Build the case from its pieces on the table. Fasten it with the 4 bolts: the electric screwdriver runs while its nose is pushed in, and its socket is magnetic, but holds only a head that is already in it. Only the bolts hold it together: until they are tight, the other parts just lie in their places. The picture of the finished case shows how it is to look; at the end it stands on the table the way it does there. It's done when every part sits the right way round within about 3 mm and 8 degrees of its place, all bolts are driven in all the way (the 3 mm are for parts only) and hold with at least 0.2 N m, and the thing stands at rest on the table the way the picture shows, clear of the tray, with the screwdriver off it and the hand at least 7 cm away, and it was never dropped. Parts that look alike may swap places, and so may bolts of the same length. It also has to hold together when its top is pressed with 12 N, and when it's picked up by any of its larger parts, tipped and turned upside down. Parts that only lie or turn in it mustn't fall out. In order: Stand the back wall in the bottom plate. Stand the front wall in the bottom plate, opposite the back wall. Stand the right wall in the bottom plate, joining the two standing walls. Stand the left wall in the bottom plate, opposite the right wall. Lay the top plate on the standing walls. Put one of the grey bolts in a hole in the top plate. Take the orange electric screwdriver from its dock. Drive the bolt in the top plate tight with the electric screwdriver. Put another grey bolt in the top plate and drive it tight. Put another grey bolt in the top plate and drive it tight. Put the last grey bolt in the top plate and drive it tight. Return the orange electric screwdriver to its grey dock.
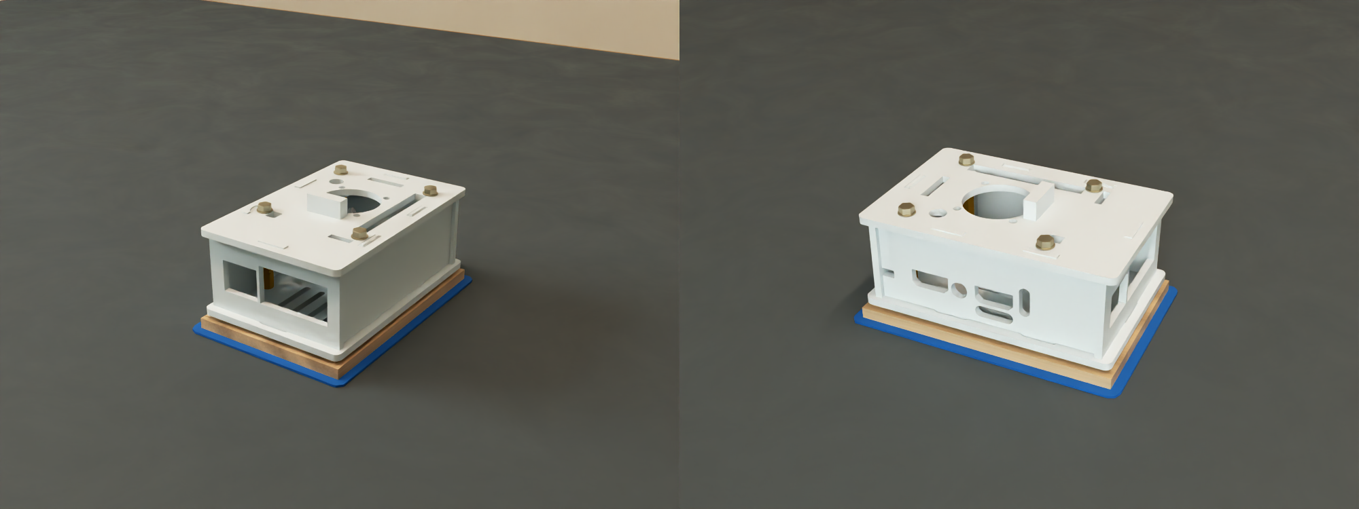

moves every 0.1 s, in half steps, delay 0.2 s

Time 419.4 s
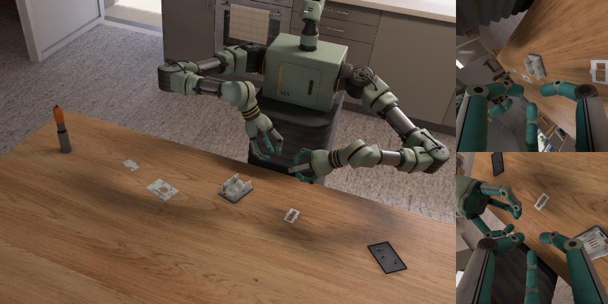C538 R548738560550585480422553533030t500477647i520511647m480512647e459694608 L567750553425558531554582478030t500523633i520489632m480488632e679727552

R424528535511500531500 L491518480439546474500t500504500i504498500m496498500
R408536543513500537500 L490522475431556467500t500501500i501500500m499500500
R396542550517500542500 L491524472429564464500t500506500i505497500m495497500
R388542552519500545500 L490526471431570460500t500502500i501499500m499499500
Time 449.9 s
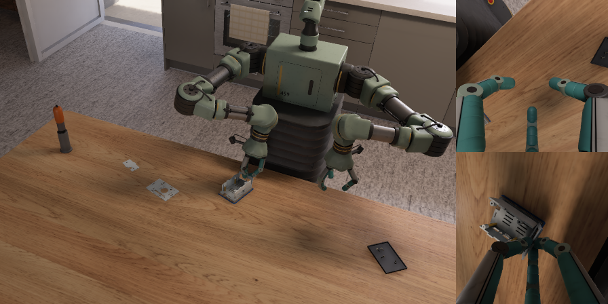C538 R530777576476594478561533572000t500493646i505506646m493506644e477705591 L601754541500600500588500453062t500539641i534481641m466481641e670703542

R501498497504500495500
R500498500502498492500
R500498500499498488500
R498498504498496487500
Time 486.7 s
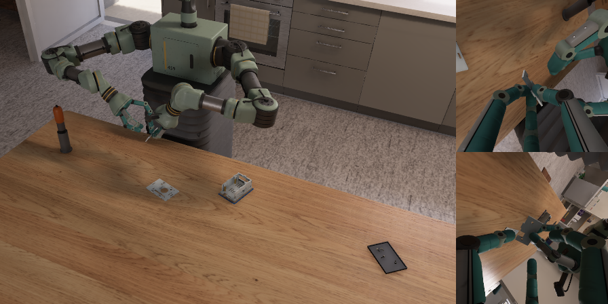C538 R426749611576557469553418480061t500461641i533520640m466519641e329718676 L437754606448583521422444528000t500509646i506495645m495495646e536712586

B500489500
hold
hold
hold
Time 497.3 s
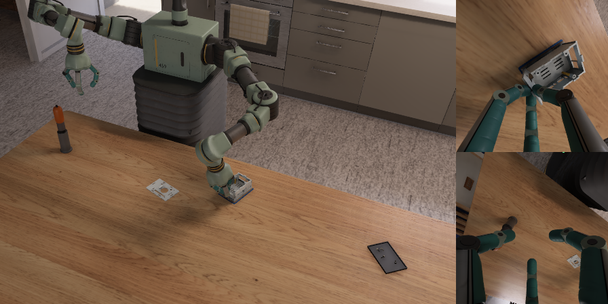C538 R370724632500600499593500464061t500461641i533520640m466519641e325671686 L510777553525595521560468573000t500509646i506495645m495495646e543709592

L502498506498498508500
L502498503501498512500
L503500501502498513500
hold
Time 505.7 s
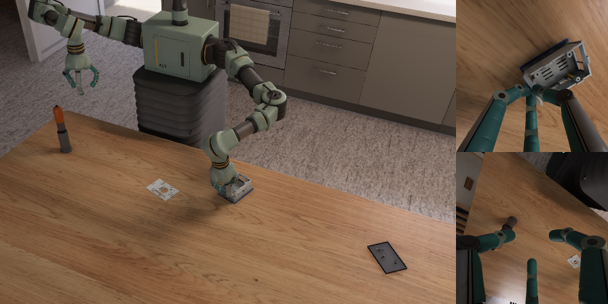C538 R370724632500600499593500464061t500461641i533520640m466519641e325671686 L511777553514598516562479575000t500509646i506495645m495495646e550711596

hold
hold
hold
hold
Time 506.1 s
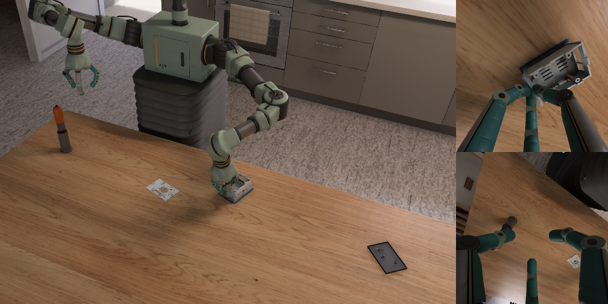C538 R370724632500600499593500464061t500461641i533520640m466519641e325671686 L511777553514598515563480575000t500509646i505495645m495495646e551711596

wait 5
L499500503498500501500t500492496i491506494m509506494
L499498503495500503500t500499500i499501500m501501500
L501498504493500505500t500501500i501499500m499499500
L505498507490500507500t500503500i502499500m498499500
L506498508491500508500t500503499i503499499m497499499
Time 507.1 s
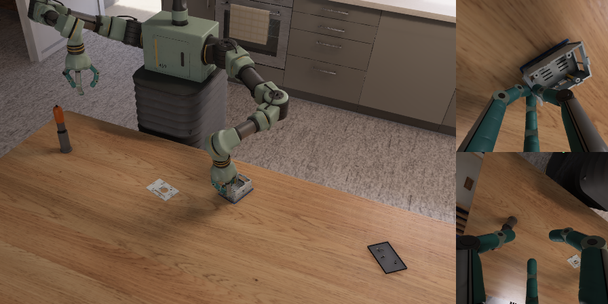C538 R370724632500600499593500464061t500461641i533520640m466519641e325671686 L511777553513598514563481576001t500510647i506494646m494494647e552711597

L507494510490500510500t500506500i506498500m494497500
L507492510491498508500t500506500m494498500
L505492511493500507500t500504500i505498501
L505494511493500505500t500501500i503499501
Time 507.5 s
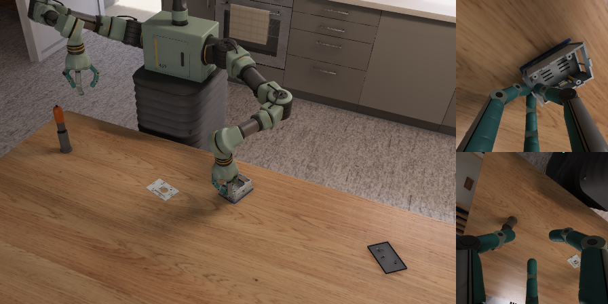C538 R370724632500600499593500464061t500461641i533520640m466519641e325671686 L512777554509599509563487576010t500515647i510493645m490492646e556712599

R499498503 L504494509m498500500
L503494508
Li501500500
L499496503
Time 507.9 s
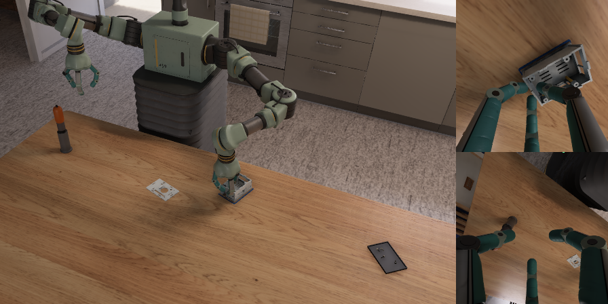C538 R370724632500600499593500464061t500461641i533520640m466519641e325671686 L512777555506600506564491577017t500517647i514492646m486492646e559712601

L497496499
L498492497
L498488497
L497482499
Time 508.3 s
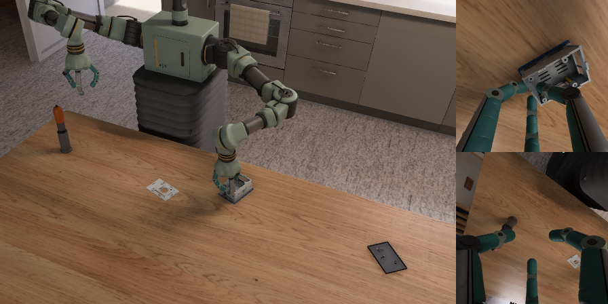C538 R370724632500600499593500464061t500461641i533520640m466519641e325671686 L512777555506600506564492577017t500517647i514492646m485492646e559712601

L497476499502500499500
L497470502505500497500t500503500i503498500m497498500
L499464503507500495500
L502456506509500492500
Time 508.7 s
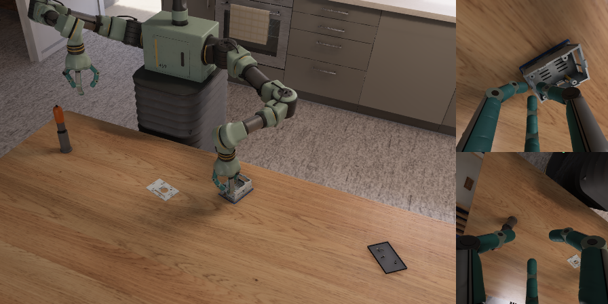C538 R370724632500600499593500464061t500461641i533520640m466519641e325671686 L512775555506600506564491577018t500517647i514492646m485492646e559711601

L505452507510500490500
L505450507510500490500
L505450507509500492500
L503458505508498494500
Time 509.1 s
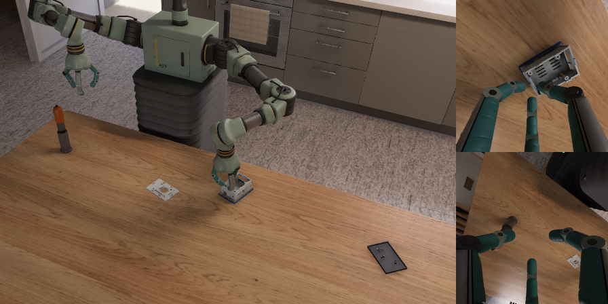C538 R370724632500600499593500464061t500461641i533520640m466519641e325671686 L512768555510599511563485576024t500520647i517490646m482490646e556707599

L502470503
L502484503503500498500
hold
L499496503
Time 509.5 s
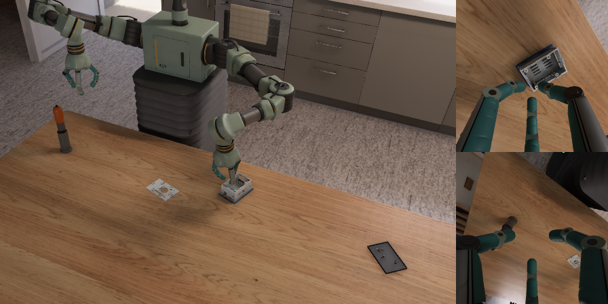C538 R370724632500600499593500464061t500461641i533520640m466519641e325671686 L513763556513598515562480576024t500520647i517490646m482490646e555704598

hold
hold
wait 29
B500502500
B500508500
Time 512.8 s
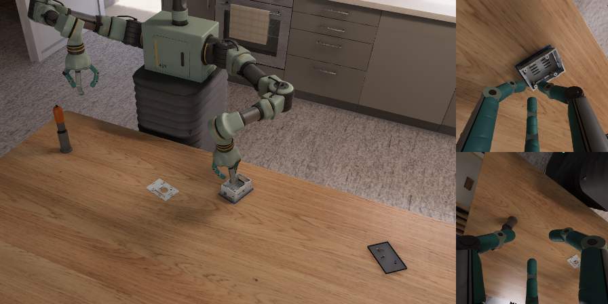C538 R370724632500600499593500464061t500461641i533520640m466519641e325671686 L513762556514598515563480575024t500520647i517490646m482490646e555703598

B500517500
B500527500
B500537500
B500545500
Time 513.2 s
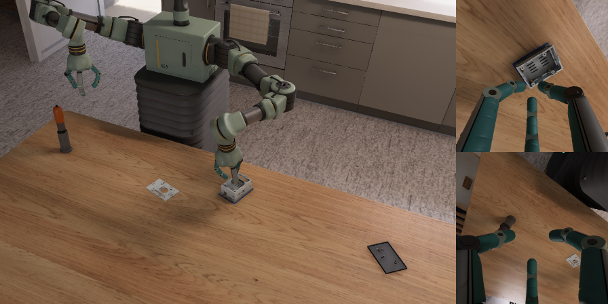C538 R375724630501600499593499464061t500461641i533520640m466519641e331671684 L518762554514598515563480575024t500520647i517490646m482490646e560703595

B501552500
B501558500
B500563499
B500567499
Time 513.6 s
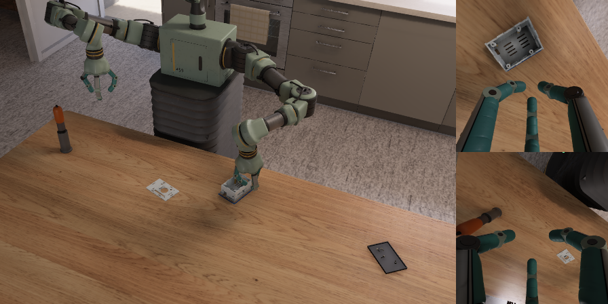C538 R395724622500600499593499464061t500461641i533520640m466519641e350671676 L537762546514598515562480575024t500520647i517490646m482490646e579703588

B500570500
B501572500
B501572500
B501570500
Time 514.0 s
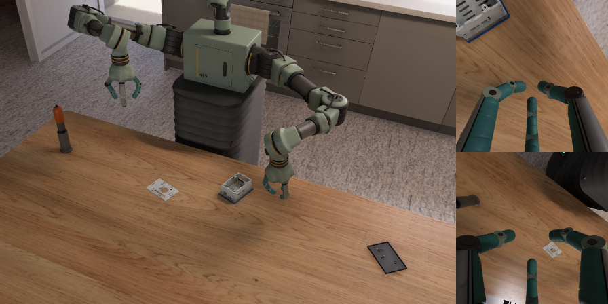C538 R421724612500600499593499464061t500461641i533520640m466519641e376671666 L563762536514598515563480575024t500520647i517490646m482490646e605703577

B500567500
B500563500
B500558500
B500552500
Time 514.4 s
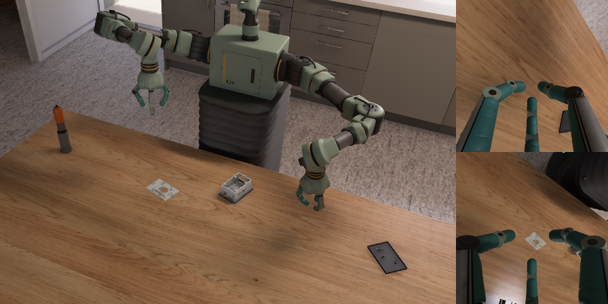C538 R444724602500600499593500464061t500461641i533520640m466519641e396671658 L586763526513598515563480575024t500520647i517490646m482490646e625703569

R497498502500500500500 B500544499
B501536499
B501527500
B500518500
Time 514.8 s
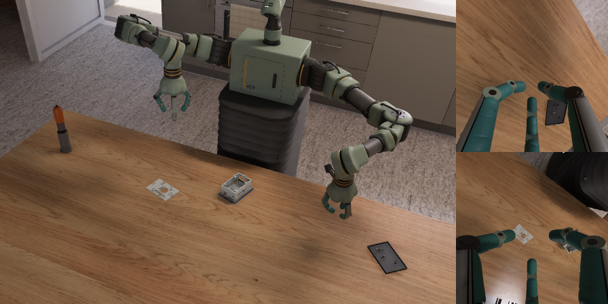C538 R463724595500600499593500464061t500461641i533520640m466519641e416671650 L605763518513598515563480575024t500520647i517490646m482490646e645703561

hold
R497498507
hold
hold
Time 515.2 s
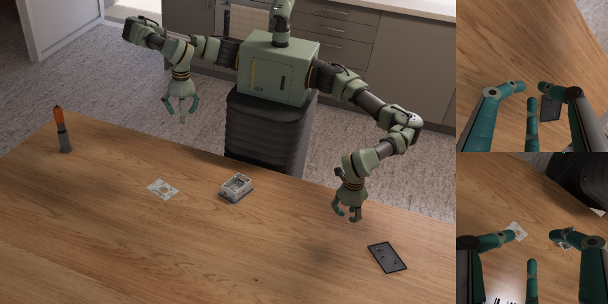C538 R468724592500600499593500464061t500461641i533520640m466519641e423671648 L611762516513598515563480575024t500520647i517490646m482490646e652703558

hold
hold
hold
hold
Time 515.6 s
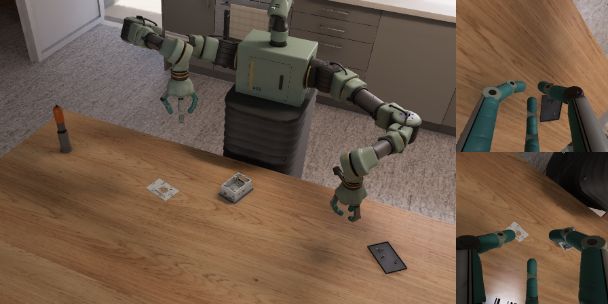C538 R468724593500600499593500464061t500461641i533520640m466519641e423670647 L610762516514598515563480575024t500520647i517490646m482490646e652703558

hold
hold
hold
hold
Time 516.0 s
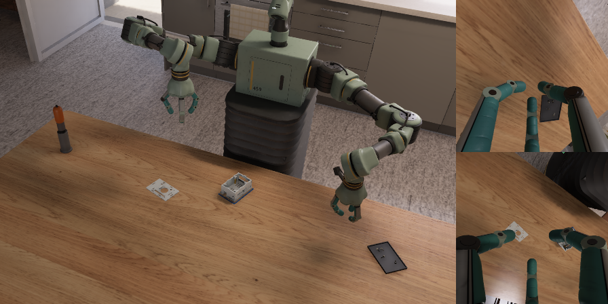C538 R468724593500600499593500464061t500461641i533520640m466519641e423670647 L610762516514598515563480575024t500520647i517490646m482490646e652703558

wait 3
Ri500499500m501500499
R498500501500492500500t500500499
R498506497500480500500i499499499
R493516490500460500500t500502500i498499500m501499500
R487526485500438500500t500505499i494497498m505497498
R484536480500418500500t500509497i489493496m511493496
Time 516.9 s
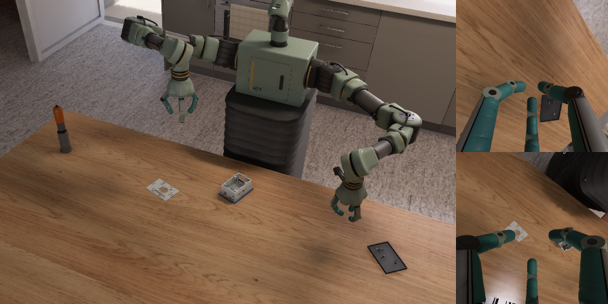C538 R468725592500600499595500469060t500462640i533519640m467519640e423671647 L610762516514598515563480575024t500520647i517490646m482490646e652703558

R480544478500404500500t500514495i483490493m517490493
R480548475500396500500t500511495i486492493m514492493
R479550473500392500500t500512494i485492489m515491489
R479550473500392500500t500506495i492496492m508496492
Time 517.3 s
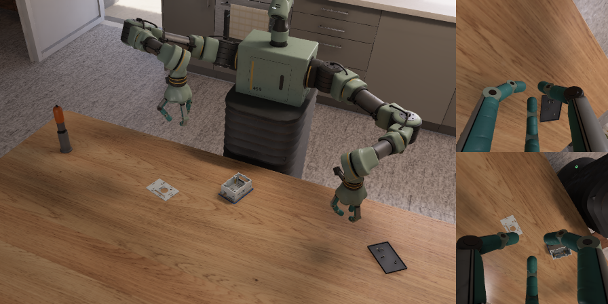C538 R465730589500600499600500509033t500473636i520511635m480512635e423673645 L610762516514598515563480575024t500520647i517490646m482490646e652703558

R479550473498390501500t500500498i502501498m498501498
R479550473498390501500t500491502i513507504m487507504
R481550472497390499500t500493502i512507506m488507506
R479550473500390500500t500495501i509505504m491505504e505512479
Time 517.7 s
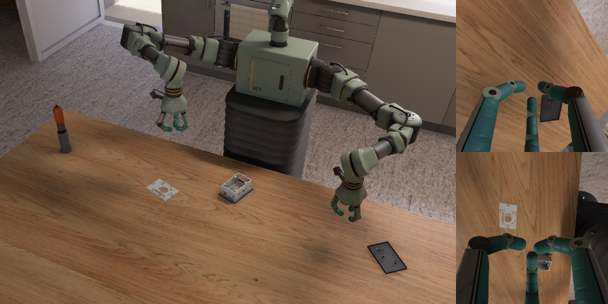C538 R463737585500600500583500555014t500481631i511507627m489506627e423675643 L610762516514598515563480575024t500520647i517490646m482490646e652703558

R479548473500390500500t500501500i501501502m499501502
R476548473500390500500t500501499i501500500m500500501
R478548471500390500500t500503500i499499500m501500500
R477550470500390500500i499499500m501499500
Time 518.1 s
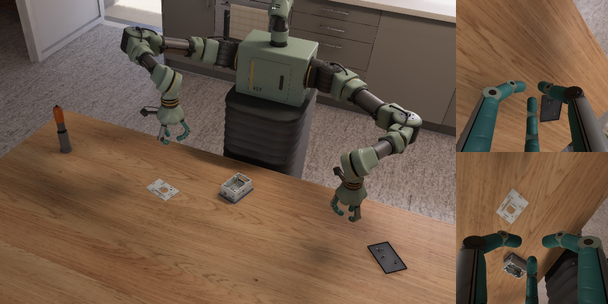C538 R459746580500600500533500594036t500474633i522513633m478513633e423678640 L610762516514598515563480575024t500520647i517490646m482490646e652703558

R478550471499390498500t500501500i499500500
R476552473499394498500i498499499m502499499
R478554471497400499500t500503498i494497497m506497497
R478560471498410501500t500507497i491495495m510495495
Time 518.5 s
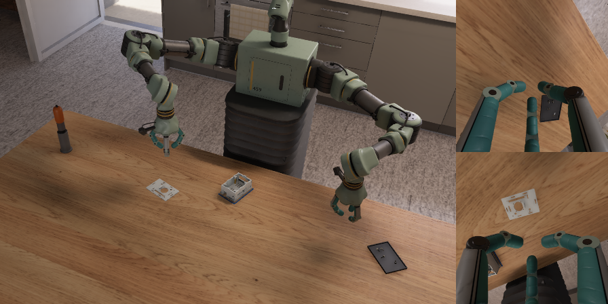C538 R456753576500600500484500599033t500476633i522512633m479512633e424680637 L610762516514598515563480575024t500520647i517490646m482490646e652703558

R476570473498422501500t500510495i488493492m513493492
R476578473500438500500t500506497i493496496m507496496
R478584471500454500500t500503500i497498500m503498500
R480580475500470500500t500494505i508504507m491505507
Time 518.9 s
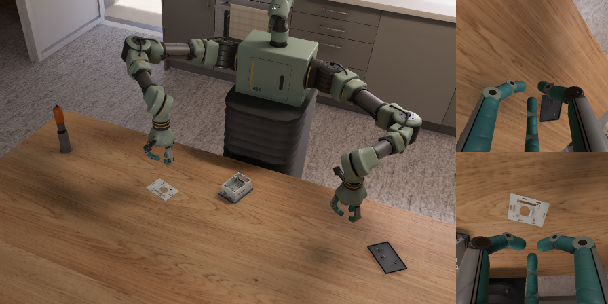C538 R452763570500600500435500576012t500484629i512507627m489507627e425686633 L610762516514598515563480575024t500520647i517490646m482490646e652703558

R485570481t500494504m491505506
R489552488498492501500
R493534493
R496520498i501501500
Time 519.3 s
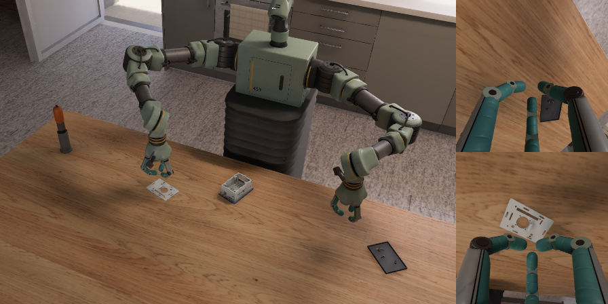C538 R449775566500600501424500564023t500480632i517509632m484510632e426693628 L610762516514598515563480575024t500520647i517490646m482490646e652703558

hold
hold
hold
hold
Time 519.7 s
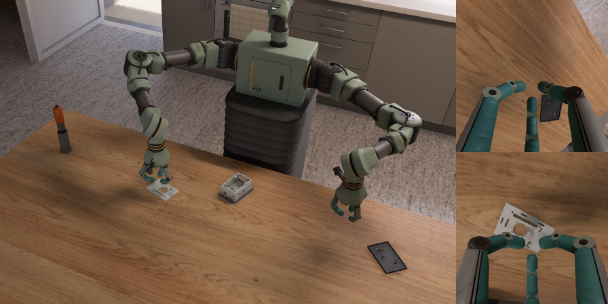C538 R449779566500600500423500564026t500479632i518510633m482511632e426694628 L610762516514598515563480575024t500520647i517490646m482490646e652703558

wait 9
R501500502
R503512501
R504526499499498498500
R503534498
R502536499
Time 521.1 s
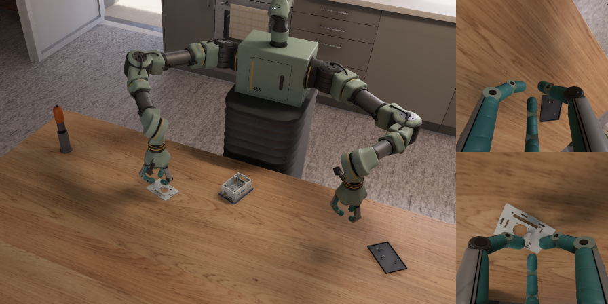C538 R449781565500600500423500564026t500479632i518510632m482511632e427695627 L610762516514598515563480575024t500520647i517490646m482490646e652703558

R502530499
R501526502
R501520502
R501516502
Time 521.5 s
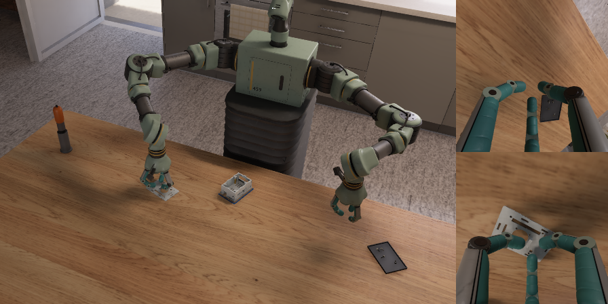C538 R449786565500600500423500563026t500479632i518510632m482511632e427699626 L610762516514598515563480575024t500520647i517490646m482490646e652703558

hold
R499504503
Rt500501500
Rt500505500i496498500m504498500
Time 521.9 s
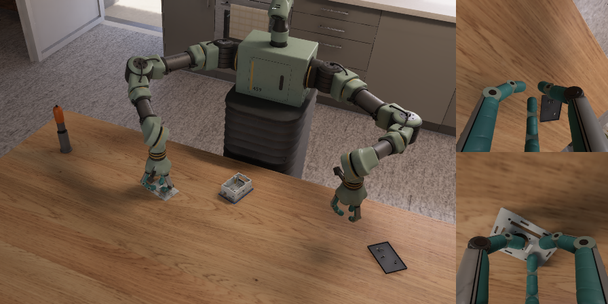C538 R450788565500600499422501563026t500479632i518510632m482511632e427700626 L610762516514598515563480575024t500520647i517490646m482490646e652703558

hold
Rt500504500
Rt500504500i497498501m503498501
Rt500501500i497498501m503498501
Rt500499500i497498501m503498501
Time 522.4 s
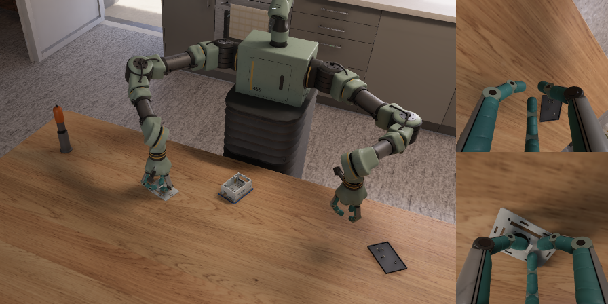C538 R449788565500600499422501563017t500484633i514509632m486509632e427700626 L610762516514598515563480575024t500520647i517490646m482490646e652703558

Ri496498500m504497500
Ri496498501
Rt500499500i496498501m504498501
Ri496498501m504498501
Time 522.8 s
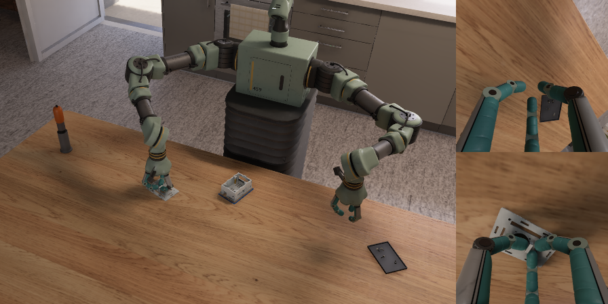C538 R449788565500600499422501563011t500483633i510506632m490506632e427700626 L610762516514598515563480575024t500520647i517490646m482490646e652703558

Ri496498501
Ri496497500m504498500
Rt500503499i498498498m502499498
Rt500506497i494497495m506496495
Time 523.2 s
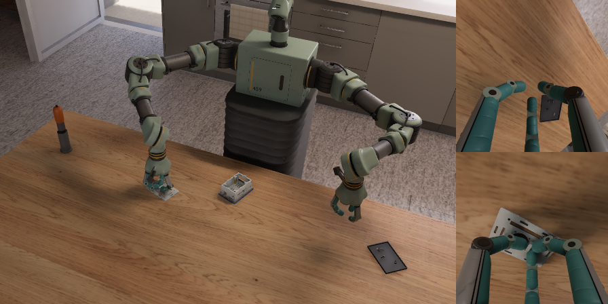C538 R449788565500600499423501563006t500483633i506504633m493504633e427700626 L610762516514598515563480575024t500520647i517490646m482490646e652703558

Rt500509495i490495491m510495491
hold
Rt500507496i489494492m511494492
hold
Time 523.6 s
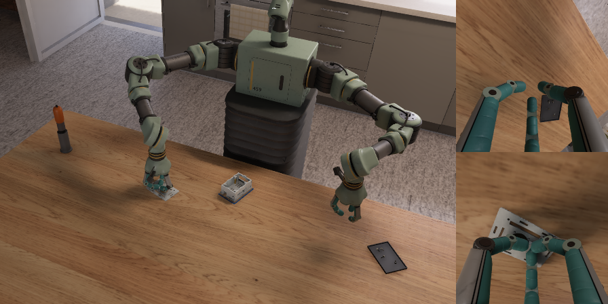C538 R449788565500600499423500563002t500486631i505503631m494504631e427700626 L610762516514598515563480575024t500520647i517490646m482490646e652703558

hold
R501498502
R501490502t500507496
R501480502
R501466502
R501454502
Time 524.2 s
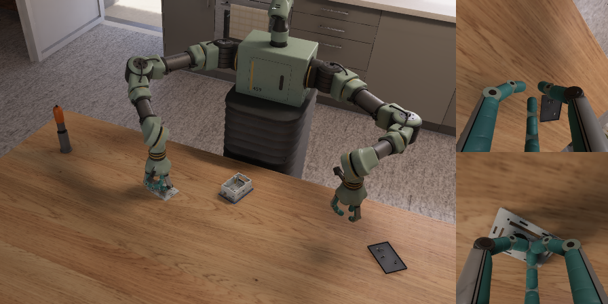C538 R449788565500600500422500563002t500486631i505503632m494503632e427700626 L610762516514598515563480575024t500520647i517490646m482490646e652703558

R501446502
R503446501
R501456502
R501468502
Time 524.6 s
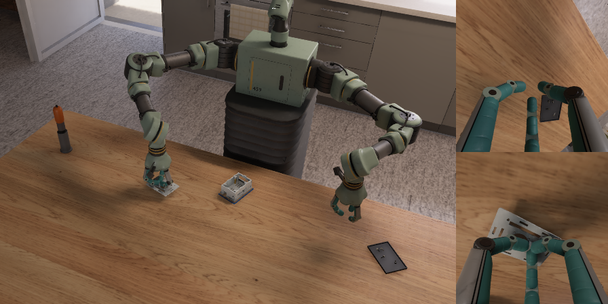C538 R450781565500600499422501563002t500486632i505503632m494503632e427696627 L610762516514598515563480575024t500520647i517490646m482490646e652703558

R499480503
hold
hold
hold
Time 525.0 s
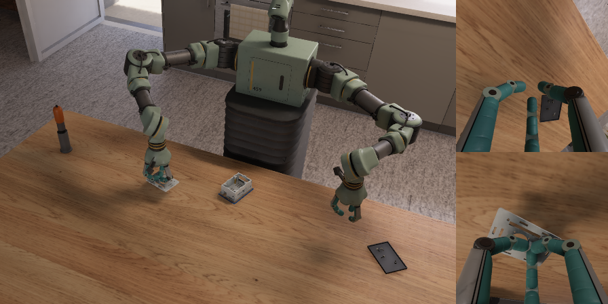C538 R450777565500600500422500563002t500486632i505503632m494503632e427693628 L610762516514598515563480575024t500520647i517490646m482490646e652703558

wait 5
R502494503
R509484503
R522470504500502500500
R540454502502508499500e514470485
R560444503504518499500
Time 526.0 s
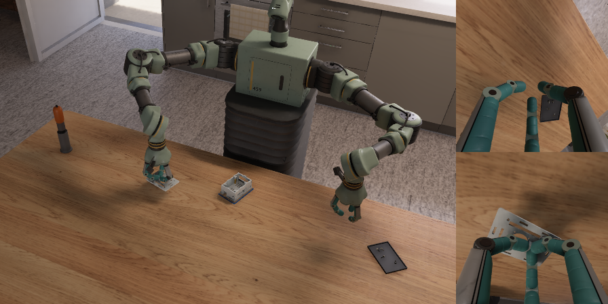C538 R450776565500600500423500563002t500486632i505503632m494503632e427692628 L610762516514598515563480575024t500520647i517490646m482490646e652703558

R584442498506534498500
R604448499508550497500
R623460498512566497500
R635472499515578497500
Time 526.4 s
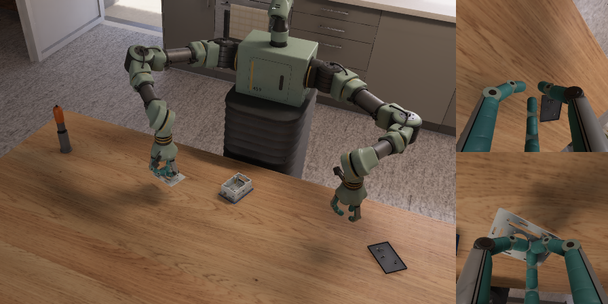C538 R459768565501600501430500571002t500486632i505503632m494503632e430687624 L610762516514598515563480575024t500520647i517490646m482490646e652703558

R643482499518586498500
R645484500519588499500
R647486499518590502500
R646488497519590504500
